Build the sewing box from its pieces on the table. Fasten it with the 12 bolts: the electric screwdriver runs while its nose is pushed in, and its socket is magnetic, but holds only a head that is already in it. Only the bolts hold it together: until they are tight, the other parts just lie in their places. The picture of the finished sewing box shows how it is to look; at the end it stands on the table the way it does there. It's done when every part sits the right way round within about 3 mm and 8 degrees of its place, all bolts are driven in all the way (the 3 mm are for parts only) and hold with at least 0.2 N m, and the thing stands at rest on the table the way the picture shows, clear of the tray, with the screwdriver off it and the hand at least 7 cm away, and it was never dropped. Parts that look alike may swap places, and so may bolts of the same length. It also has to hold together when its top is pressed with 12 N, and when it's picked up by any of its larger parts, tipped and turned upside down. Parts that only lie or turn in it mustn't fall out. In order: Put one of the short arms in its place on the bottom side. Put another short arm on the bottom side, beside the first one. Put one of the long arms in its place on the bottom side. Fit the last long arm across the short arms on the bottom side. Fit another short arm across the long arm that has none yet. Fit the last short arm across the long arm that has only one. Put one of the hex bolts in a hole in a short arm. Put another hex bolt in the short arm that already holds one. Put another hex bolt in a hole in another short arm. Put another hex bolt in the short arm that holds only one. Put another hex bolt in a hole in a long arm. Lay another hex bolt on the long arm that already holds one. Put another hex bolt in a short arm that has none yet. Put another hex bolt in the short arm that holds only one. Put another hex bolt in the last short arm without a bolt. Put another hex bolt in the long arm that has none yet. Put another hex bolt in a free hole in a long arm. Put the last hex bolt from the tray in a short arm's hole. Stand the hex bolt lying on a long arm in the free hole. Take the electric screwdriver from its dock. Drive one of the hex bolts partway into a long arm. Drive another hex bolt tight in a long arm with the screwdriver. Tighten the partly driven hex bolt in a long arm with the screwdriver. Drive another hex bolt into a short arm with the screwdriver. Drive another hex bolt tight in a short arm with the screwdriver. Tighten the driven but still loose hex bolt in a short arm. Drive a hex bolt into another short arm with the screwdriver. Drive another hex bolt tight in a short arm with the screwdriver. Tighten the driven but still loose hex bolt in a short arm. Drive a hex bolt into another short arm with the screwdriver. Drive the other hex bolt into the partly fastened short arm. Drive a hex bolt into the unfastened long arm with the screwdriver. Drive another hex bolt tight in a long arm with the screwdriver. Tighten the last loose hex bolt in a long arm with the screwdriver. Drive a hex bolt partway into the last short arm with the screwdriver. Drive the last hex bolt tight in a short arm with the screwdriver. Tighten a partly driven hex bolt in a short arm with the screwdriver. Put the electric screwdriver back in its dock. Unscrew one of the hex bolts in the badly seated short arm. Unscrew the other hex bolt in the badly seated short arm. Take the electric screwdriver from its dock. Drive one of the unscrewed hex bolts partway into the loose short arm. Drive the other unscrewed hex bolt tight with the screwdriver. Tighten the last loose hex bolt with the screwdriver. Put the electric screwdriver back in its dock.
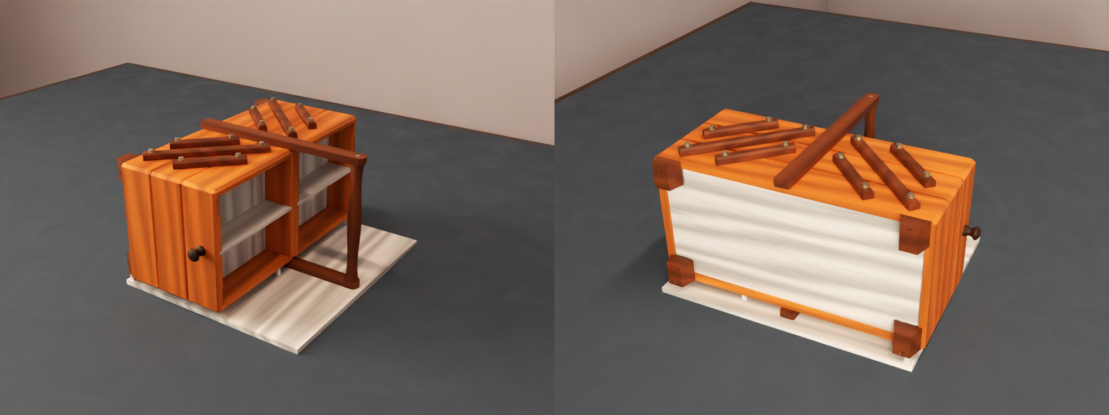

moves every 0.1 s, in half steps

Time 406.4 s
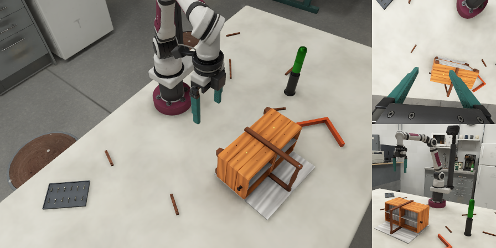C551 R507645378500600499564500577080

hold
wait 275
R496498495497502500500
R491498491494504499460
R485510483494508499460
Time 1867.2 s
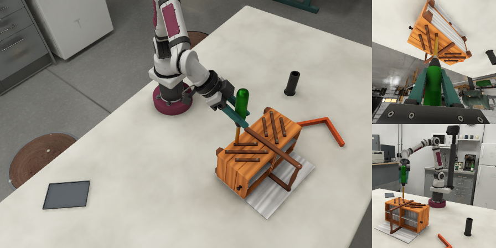C551 R534660381566574486521500598032

hold
hold
hold
hold
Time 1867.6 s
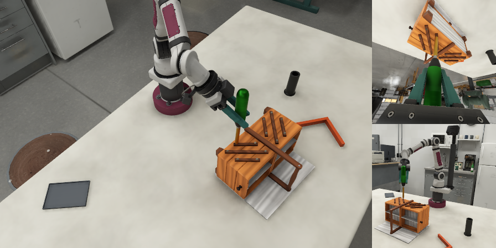C551 R534660381566574486521500598032

hold
hold
hold
hold
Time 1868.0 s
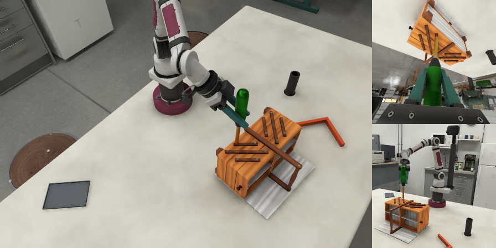C551 R534660381566574486521500598032

R500506500
hold
R500506500
hold
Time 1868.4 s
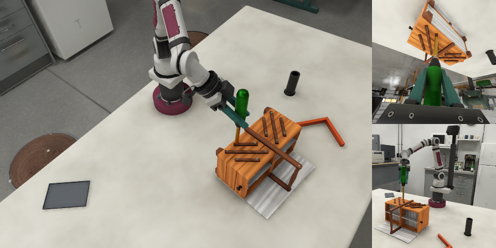C551 R534660381566574486521500598032

R500506500
hold
hold
hold
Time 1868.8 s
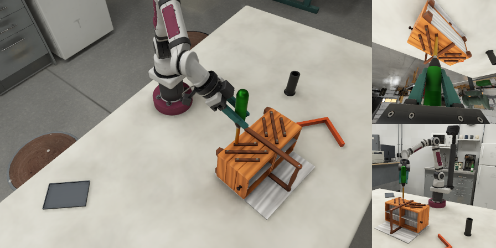C551 R534660381566574486521500598032

hold
hold
hold
hold
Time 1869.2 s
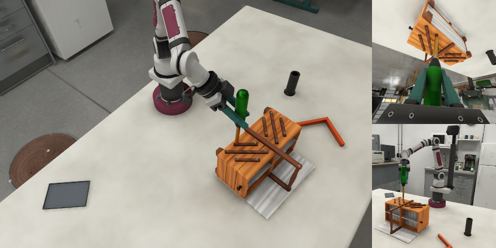C551 R534660381566574486521500598032

hold
R501506502
R501508502
hold
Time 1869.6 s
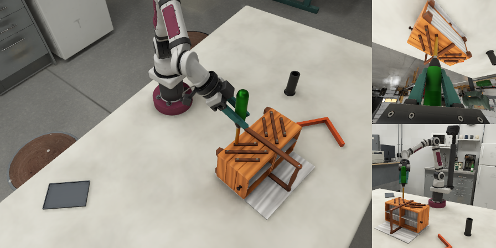C551 R534661381566574486521500598032

R500506500
hold
R500506500
hold
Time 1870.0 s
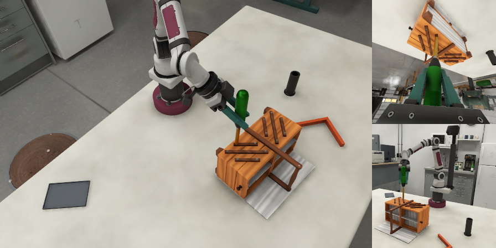C551 R534661381566574486521500598032

hold
R500508500
R501508502
hold
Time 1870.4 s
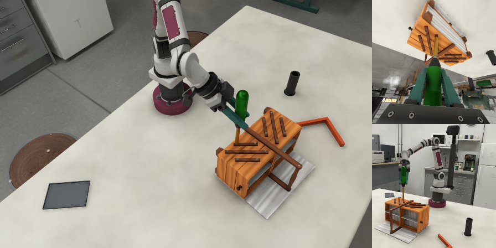C551 R534661381566574486521500598032

hold
R500502500
R500498500
hold
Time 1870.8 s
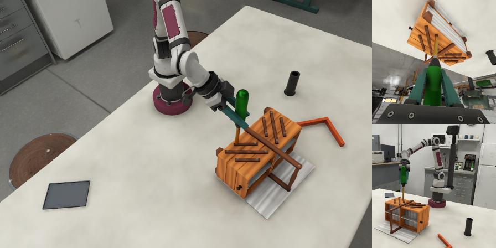C551 R534661381566574486521500598032

hold
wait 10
R500504500
R500508500
hold
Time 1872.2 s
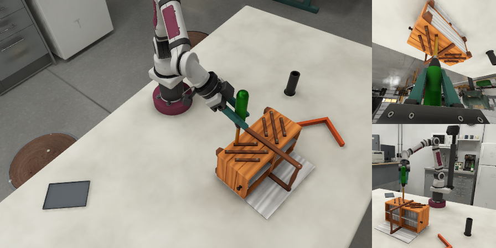C551 R534661381566574486521500598032

hold
hold
hold
R500500500
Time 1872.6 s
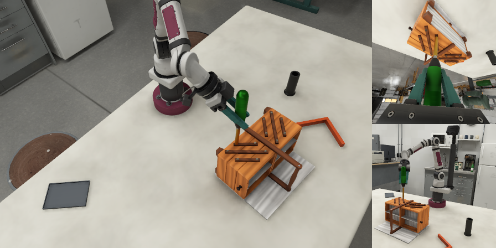C551 R534661381566574486521500598032

R502498499
hold
hold
R500500500
hold
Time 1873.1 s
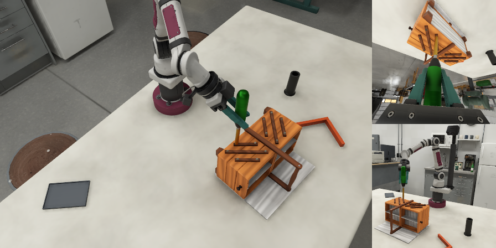C551 R535661381565574486521500598032

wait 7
R500502500
R500506500
R500510500
hold
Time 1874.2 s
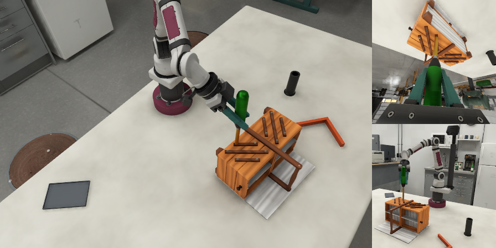C551 R534662381566574486521500598032

hold
hold
hold
R502500499
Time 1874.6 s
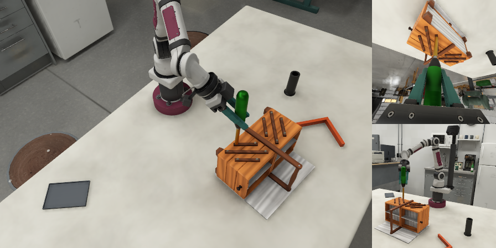C551 R534661381566574486521500598032

R502498499
hold
R500500500
hold
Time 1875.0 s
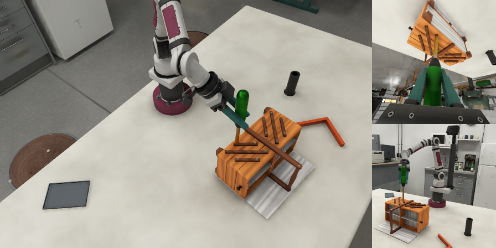C551 R534661381566574486521500598032

hold
hold
hold
R500498500
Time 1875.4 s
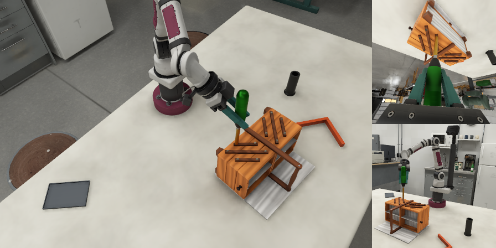C551 R534661381566574486521500598032

R500494500
R500488500
R500484500
R500486500
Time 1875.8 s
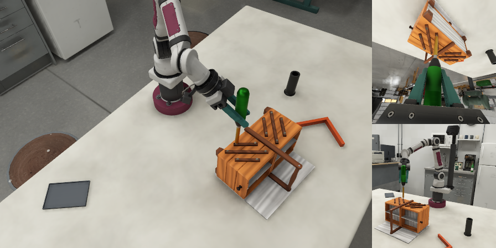C551 R535659381565574486521500598032

R500490500
R503488500
R513486501500498500500
R529486499500494500500
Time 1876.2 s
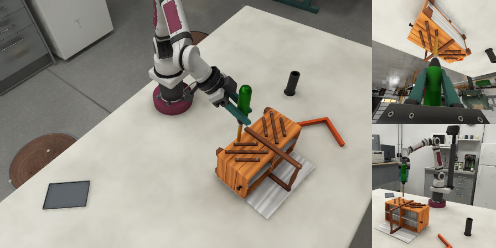C551 R536657381565574487520500598032

R545492497500490500500
R555496497499488498500
R552498500499490498500
R536500501499492498500
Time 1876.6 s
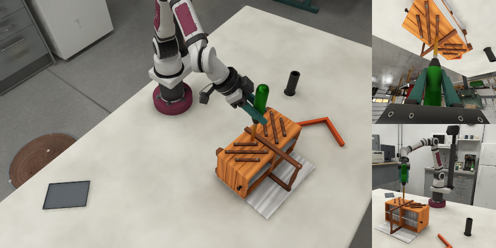C551 R547656381566575492512500599032

R520500500
hold
hold
hold
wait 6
